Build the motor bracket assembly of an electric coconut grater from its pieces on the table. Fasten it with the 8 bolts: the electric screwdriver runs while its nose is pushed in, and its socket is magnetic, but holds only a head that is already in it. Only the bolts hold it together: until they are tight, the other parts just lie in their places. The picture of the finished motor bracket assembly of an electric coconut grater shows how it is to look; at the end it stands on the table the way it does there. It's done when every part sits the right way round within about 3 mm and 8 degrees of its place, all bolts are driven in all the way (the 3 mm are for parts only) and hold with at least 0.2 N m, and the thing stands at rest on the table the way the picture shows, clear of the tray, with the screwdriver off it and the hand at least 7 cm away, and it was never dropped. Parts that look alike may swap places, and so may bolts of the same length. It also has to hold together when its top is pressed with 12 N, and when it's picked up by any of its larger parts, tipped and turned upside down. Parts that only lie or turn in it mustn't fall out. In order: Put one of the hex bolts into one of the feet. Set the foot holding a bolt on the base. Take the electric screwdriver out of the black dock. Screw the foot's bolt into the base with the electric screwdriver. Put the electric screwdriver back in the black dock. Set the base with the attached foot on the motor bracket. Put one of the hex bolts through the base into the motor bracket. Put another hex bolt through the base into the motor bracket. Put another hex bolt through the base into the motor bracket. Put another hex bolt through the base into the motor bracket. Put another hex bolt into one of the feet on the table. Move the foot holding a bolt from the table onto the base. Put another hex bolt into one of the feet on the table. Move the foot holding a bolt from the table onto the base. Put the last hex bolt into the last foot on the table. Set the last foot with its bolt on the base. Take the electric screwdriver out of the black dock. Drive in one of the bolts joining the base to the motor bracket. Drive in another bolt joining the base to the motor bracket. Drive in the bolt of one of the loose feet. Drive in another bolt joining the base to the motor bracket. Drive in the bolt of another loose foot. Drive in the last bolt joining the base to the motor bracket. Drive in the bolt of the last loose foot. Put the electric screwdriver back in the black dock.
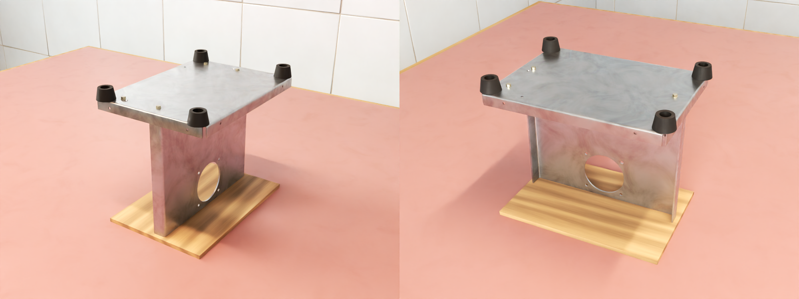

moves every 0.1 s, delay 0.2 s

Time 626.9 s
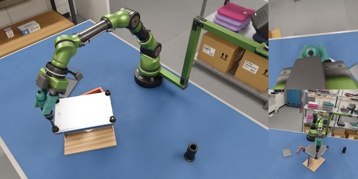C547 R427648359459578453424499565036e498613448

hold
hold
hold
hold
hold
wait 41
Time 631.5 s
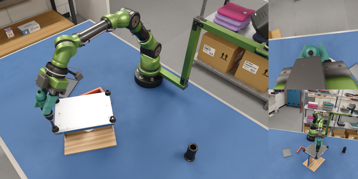C547 R427648359459578453424499565036e498613448

R500506500
R500502500
R501496500
R501489501
R501481504501499500500
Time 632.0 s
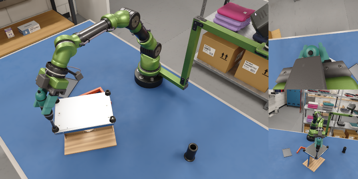C547 R427647359459578453424499565036e498613447

R501481512500496500500
R500491520500494500500
R500497528500493500500
R500499533500492500500
R499500531500492500500
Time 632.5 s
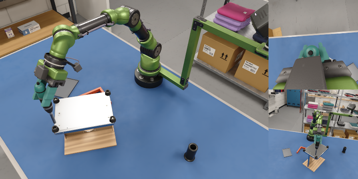C547 R428642367463578450419499559036e498609454

R499500525501494500500
R499501516501496499500
R500501508
R500501503500499500500
R500500501
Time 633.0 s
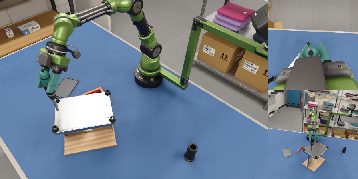C547 R427642378468579447414499551036e500605463

hold
hold
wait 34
R500501500
R500503500
R500505500
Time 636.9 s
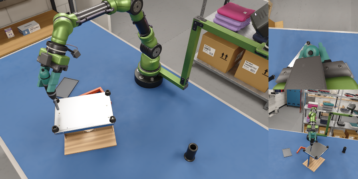C547 R427643378468578447414499551036e500605463

R500505500
R501505499
R501505499
R500504500
R500503500
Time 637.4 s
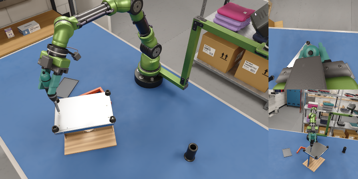C547 R427646378468578447414499551036e500605463

R500502500
R500502500
hold
R500502501
hold
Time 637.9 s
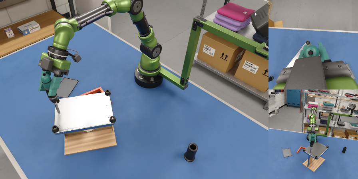C547 R427647378468578447414499551036e500605463

R500501500
R500502500
R500503500
R500504500
R500504500
R500504500
R500504500
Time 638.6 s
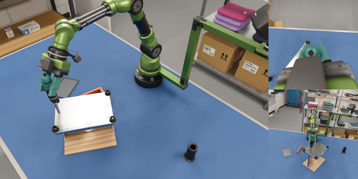C547 R427648378468578447414499551036e500605463

R500505500
hold
hold
hold
R500505500
hold
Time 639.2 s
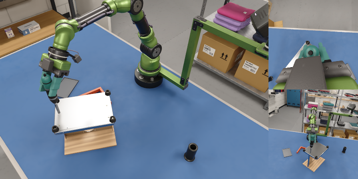C547 R427648378468578447414499551036e500605463

R500505500
R500505500
hold
R500505500
R500506500
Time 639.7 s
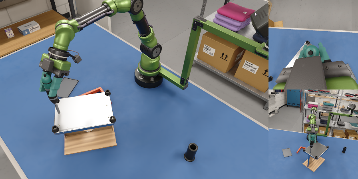C547 R427648378468578447414499551036e501605464

hold
hold
hold
hold
R500506500
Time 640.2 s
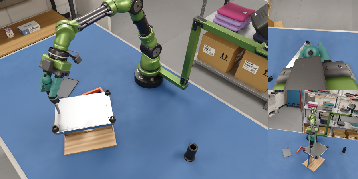C547 R427649378468578446414499551036e501605464

hold
hold
R500506500
hold
hold
